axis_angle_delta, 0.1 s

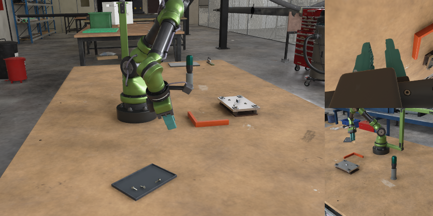R 89 -311 845, 32 38 -87, 3 91 41, 22. Camera -70 -1216 1199, 14 94 -32, 99 -15 -2

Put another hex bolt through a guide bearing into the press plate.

position: -1.0 -3.5 -0.4; rotation: -0.35 -0.01 -0.94 12.5
